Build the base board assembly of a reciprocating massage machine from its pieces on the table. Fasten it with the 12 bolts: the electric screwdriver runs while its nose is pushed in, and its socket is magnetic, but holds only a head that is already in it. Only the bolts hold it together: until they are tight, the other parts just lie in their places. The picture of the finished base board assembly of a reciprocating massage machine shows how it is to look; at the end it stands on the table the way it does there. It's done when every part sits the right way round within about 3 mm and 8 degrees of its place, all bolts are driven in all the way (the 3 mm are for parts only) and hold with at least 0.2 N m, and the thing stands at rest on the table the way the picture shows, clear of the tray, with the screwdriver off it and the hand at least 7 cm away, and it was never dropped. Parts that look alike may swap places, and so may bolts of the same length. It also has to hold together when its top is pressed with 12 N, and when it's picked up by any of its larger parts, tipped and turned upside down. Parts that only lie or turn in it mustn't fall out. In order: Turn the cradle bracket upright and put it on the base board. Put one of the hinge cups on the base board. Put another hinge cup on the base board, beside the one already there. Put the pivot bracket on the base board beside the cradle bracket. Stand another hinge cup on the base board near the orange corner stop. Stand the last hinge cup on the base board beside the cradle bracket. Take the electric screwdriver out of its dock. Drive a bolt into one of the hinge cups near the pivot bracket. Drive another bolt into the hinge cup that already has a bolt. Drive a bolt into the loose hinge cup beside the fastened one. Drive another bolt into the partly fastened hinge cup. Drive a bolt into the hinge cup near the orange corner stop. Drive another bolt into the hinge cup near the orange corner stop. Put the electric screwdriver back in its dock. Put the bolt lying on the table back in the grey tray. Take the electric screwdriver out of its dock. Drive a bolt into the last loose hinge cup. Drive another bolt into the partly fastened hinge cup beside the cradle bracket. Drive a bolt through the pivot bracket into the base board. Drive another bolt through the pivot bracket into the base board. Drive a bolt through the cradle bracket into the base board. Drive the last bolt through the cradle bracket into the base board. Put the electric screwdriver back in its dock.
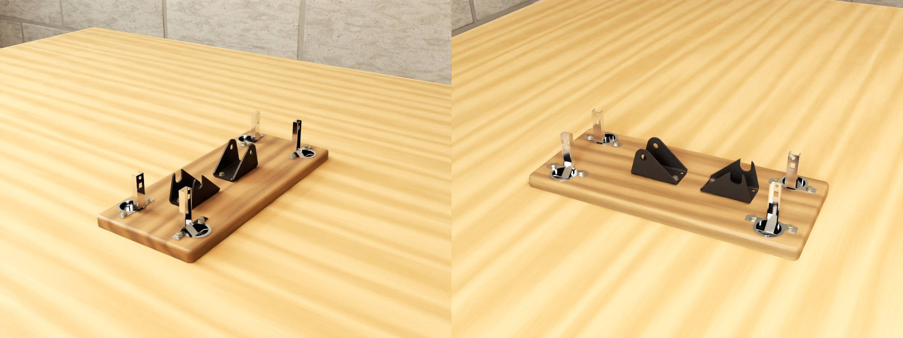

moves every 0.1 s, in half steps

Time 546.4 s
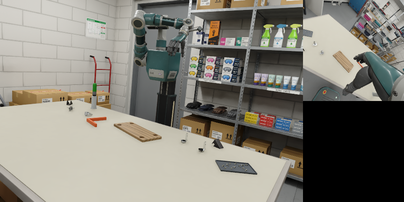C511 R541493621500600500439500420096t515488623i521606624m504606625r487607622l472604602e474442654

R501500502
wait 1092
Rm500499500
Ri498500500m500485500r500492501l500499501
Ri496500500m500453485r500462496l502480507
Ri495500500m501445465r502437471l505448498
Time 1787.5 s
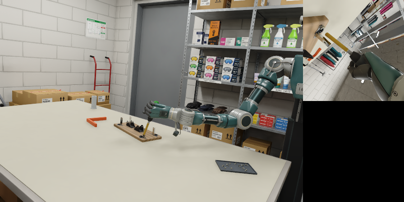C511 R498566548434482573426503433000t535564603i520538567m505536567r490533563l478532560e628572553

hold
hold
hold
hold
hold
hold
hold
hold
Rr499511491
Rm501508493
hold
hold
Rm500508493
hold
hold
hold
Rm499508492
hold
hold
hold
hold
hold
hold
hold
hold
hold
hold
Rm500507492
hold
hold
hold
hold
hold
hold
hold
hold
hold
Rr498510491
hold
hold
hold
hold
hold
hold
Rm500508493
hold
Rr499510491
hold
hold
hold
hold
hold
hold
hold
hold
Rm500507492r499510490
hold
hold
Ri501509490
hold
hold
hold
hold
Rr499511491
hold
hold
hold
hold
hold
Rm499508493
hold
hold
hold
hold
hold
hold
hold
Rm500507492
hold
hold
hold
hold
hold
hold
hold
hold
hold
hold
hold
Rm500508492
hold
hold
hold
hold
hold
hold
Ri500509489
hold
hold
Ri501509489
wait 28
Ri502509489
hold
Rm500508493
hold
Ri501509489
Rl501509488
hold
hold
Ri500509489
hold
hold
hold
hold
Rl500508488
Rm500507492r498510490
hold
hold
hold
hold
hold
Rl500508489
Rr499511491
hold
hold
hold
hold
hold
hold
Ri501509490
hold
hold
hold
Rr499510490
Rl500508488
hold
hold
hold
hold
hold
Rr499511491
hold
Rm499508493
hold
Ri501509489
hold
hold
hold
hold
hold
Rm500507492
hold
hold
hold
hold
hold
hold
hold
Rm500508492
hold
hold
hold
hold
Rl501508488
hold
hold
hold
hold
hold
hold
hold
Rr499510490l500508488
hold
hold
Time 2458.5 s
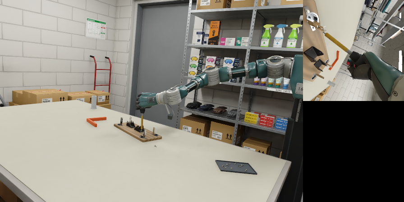C511 R487569568448531579417504444000t535564603i520538568m505537568r491533563l478532560e592520594

Rm500508493
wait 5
Ri501509489r499510491
hold
Rm500508493
Rl501508489
hold
hold
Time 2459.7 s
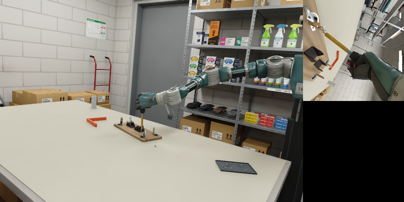C511 R487569568448531579417504444000t535564603i520538567m505536567r491533563l478532560e592520594

Ri500509489l500508489
hold
hold
hold
hold
Rr498511491
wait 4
Ri501509489
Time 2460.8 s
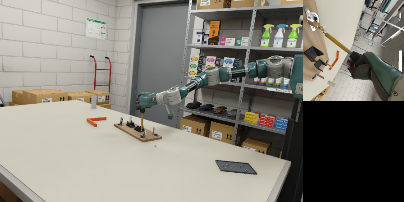C511 R487569568448531579417504444000t535564603i520538567m505536567r490533563l478532560e592520594

hold
Rr499511492
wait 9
Rr499510491
hold
hold
hold
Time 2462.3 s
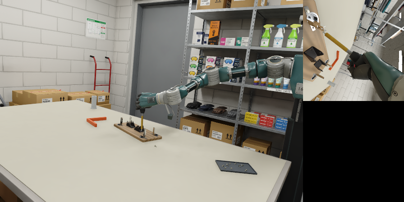C511 R487569568448531579417504444000t535564603i520538567m505536567r491533563l478532560e592520594

Ri501508488
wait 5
Ri501509489
hold
hold
hold
Rr499511492
hold
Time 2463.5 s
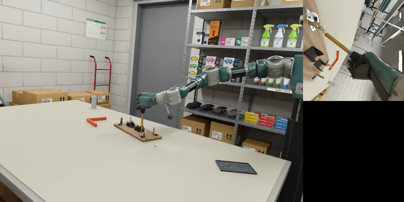C511 R487569568448531579417504444000t535564603i520538567m505536567r491533563l478532560e592520594

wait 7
Ri500509489
hold
hold
hold
hold
hold
R503500501
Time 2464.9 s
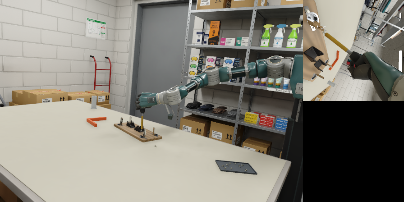C511 R487569568448531579417504444000t535564603i520538567m505536567r491533563l478532560e592520594

R504508500
R504514500
R504518500
R504518500
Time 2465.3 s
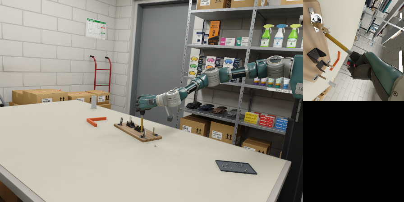C511 R487572568448531579417504444000t535564603i520538567m505536567r491533563l478532560e592522593

R506516498i501509489
R504512500
R504508500
R503502501
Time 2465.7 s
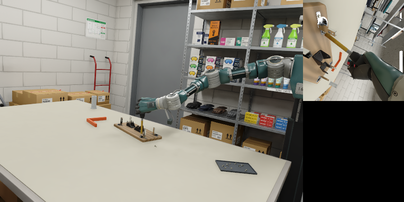C511 R487575568448531579417504444000t535564603i520538567m505536567r491533563l478532560e592523591

R503500501
hold
hold
R504496500501500502500
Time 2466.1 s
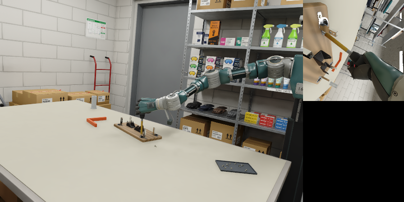C511 R487576568448531579417504444000t535564603i520538567m505536567r491533563l478532560e592524591

hold
R506496498503500501500i501509490r498510491
R505494496504500500500
R504492494504500500500
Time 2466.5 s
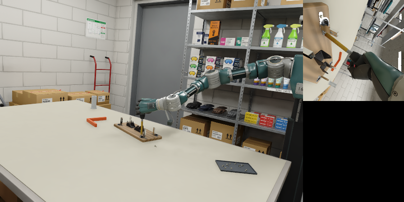C511 R487576568448529580417505444000t535564603i520538567m505536567r490533562l478532560e592524591

R505492496503500503500
R505494496503500503500l500508490
R505494496504500500500
R505494496504500500500
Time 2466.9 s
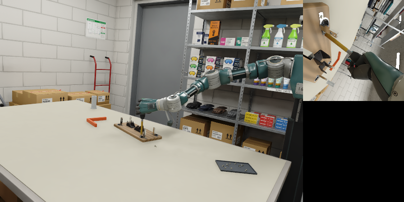C511 R488575567447525581417506444000t535564603i520538567m505536567r490533562l478532560e592525590

R505494496503500501500
R505492496503500503500
R505492496503500503500r499511492
R504494494504500500500
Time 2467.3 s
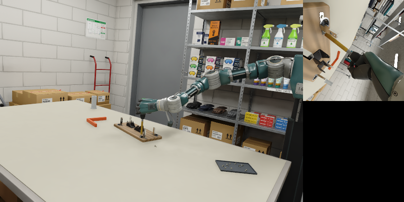C511 R488574566447522582417506444000t535564603i520538567m505536567r490533563l478532560e592525589

R504494494504500500500
R506494493503500503500l500507489
R507494495503500503500
R505496496504502500500
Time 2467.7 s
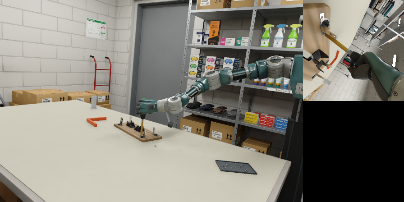C511 R488573564446518582417508444000t535564603i520538567m505536567r491533563l478532560e592526588

R504494494504502500500
R506494493503500501500
R507496495503500501500i501509489
R505496496503500503500r499510491
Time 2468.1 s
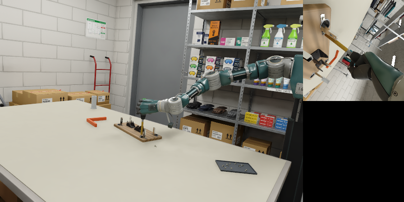C511 R489573563447516583417509445000t535564603i520538567m505536567r491533563l478532560e591526586

R504494494503500503500
R506494493503500501500
R505494496503500501500l500508488
R504494494503500501500
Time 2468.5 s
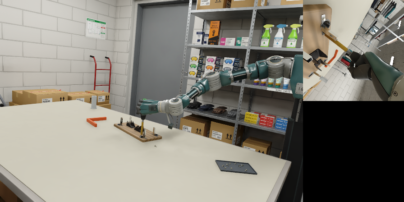C511 R489572562447512584417510445000t535564603i520538567m505536567r491533563l478532560e591527585

R504494494503500503500i500509489
R507496495503500503500
R505496496503500501500
Rl501508488
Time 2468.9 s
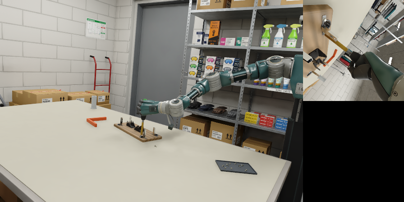C511 R489572561446509584417511445000t535564603i520538567m505536567r491533562l478532560e591527584

hold
R504496500
Ri501509489
Rl500508489
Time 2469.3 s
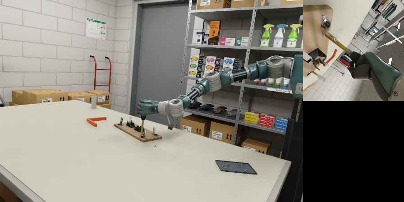C511 R489572561446508584417511445000t535564603i520538567m505536567r491533562l478532559e591527584

hold
hold
hold
hold
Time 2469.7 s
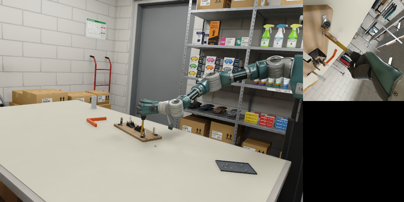C511 R489572561446508584417511446000t535564603i520538567m505536567r491533562l478531559e591527584

hold
hold
hold
hold
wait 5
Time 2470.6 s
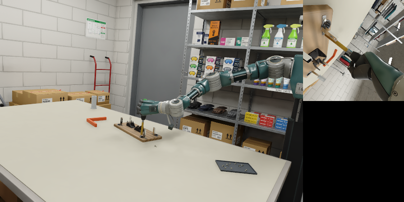C511 R489572561446508584417511446000t535564603i520538567m505536567r491533562l478531559e591527584

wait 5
Rr499511492l501508490
hold
hold
hold
hold
Rl500508489
hold
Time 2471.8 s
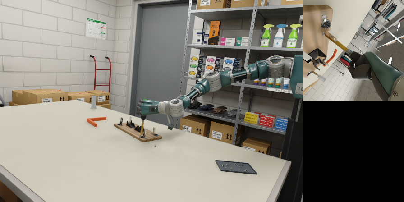C511 R489572561446508584417511446000t535564603i520538567m505536567r491533563l478532560e591527584

hold
hold
hold
hold
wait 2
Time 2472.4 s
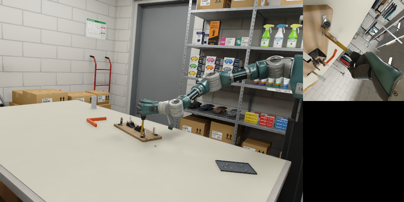C511 R489572561446508584417511446000t535564603i520538567m505536567r491533563l478532560e591527584

hold
R504498500
R504500500
R504502500
R504504500500500500500
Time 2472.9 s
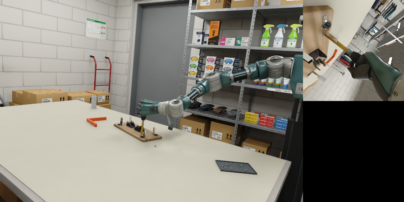C511 R490572561446508584417511446000t535564603i520538567m505536567r491533563l478532560e591528584

R504506500503500501500
R504508498l500507489
R503508501
R503506501502500499500
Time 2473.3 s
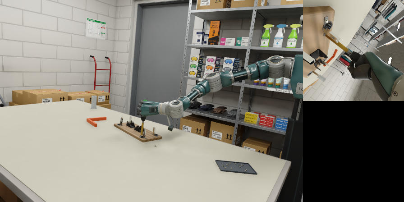C511 R490573561446508584417511446000t535564603i520538567m505536567r491533563l478532560e591528583

R504506500
hold
hold
R504506498
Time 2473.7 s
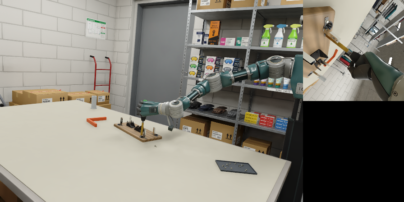C511 R490573561447508584417511446000t535564603i520538567m505536567r491533563l478532560e591528583

hold
Rr499510491
hold
R504506500
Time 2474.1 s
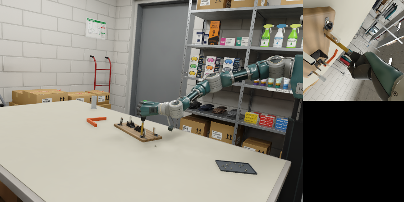C511 R489573561447508584417511446000t535564603i520538567m505536567r491533563l478532560e591529582

hold
hold
Rl501508489
hold
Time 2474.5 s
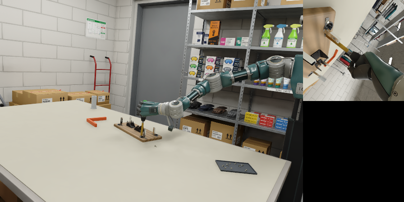C511 R489573561447508584417511446000t535564603i520538567m505536567r491533562l478532560e591529582

hold
R504506500
Rl499510488
hold
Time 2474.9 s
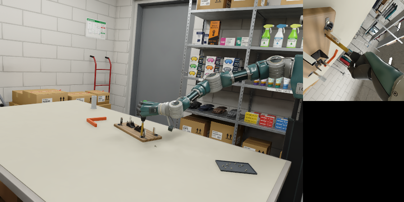C511 R489573561447508584417511446000t535564603i520538567m505536567r491533562l478532560e592529582

R504506498
hold
R504506498
hold
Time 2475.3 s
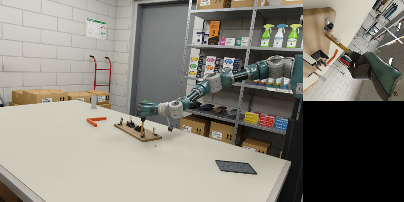C511 R489574561447508584417511446000t535564603i520538567m505536567r491533562l478532560e592529582

hold
R506508499
Rr499511492
Rm500508494
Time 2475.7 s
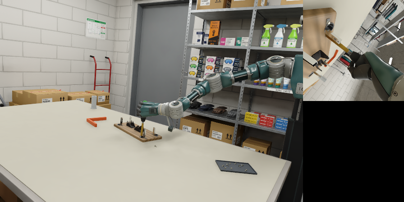C511 R489574561447508584417511446000t535564603i520538567m505536567r491533562l478532560e592529582

R504506498
hold
hold
hold
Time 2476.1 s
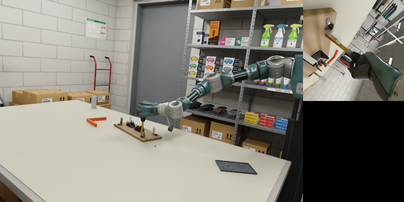C511 R489574561446508584417511446000t535564603i520538567m505537568r491533563l478532560e592529582

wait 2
Rr499510491
Rm500508493
hold
Ri502508488
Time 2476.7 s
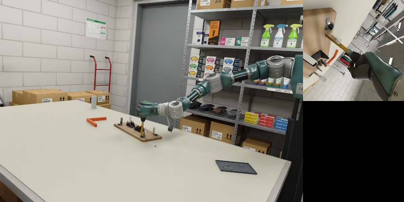C511 R489574561447508584417511446000t535564603i520538567m505537568r491533563l478532560e592529582

hold
hold
Rl500510487
hold
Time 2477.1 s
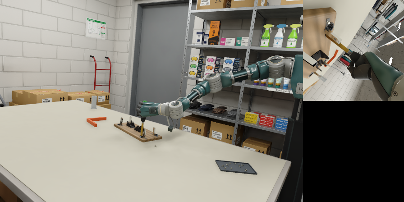C511 R489574561447508584417511446000t535564603i521538567m506536567r491533562l478532560e592529582

Ri501509489
hold
Ri500509489
hold
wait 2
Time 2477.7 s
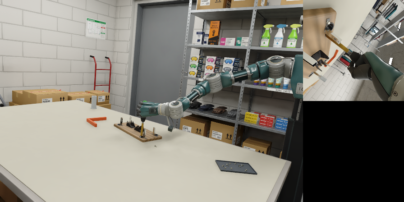C511 R489574561447508584417511446000t535564603i520538567m506536567r491533562l478531559e592529582

Rl500510488
Rm499508493
hold
hold
hold
Rm500508493
hold
Rl499510489
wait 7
Rl500510489
Ri501509489
Rm500508493
hold
Rl500510488
hold
hold
hold
Rm501508494
hold
hold
hold
hold
hold
Rm499508493
hold
hold
Rr498511492
hold
hold
Ri501509490
Rr499511492
Rl499510488
hold
hold
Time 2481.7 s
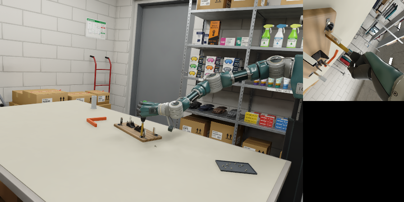C511 R489574561447508584417511446000t535564603i520538567m505536567r490533563l478532560e592529582

hold
hold
Ri501509489
hold
hold
Rr499510491
Rl500510488
hold
Rm501508494r500511491
hold
hold
hold
hold
hold
Rm499508493
Rr498510491
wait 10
Rm500508493
Rr500511492
Ri500509489
hold
hold
hold
hold
hold
Rr499510491
hold
Ri501508489
hold
Rr498511491
hold
hold
hold
hold
hold
hold
hold
Rr499511492
hold
hold
hold
Ri501508488l499510488
hold
hold
hold
hold
hold
Rr500510491
Rl500510488
hold
Ri501509489
hold
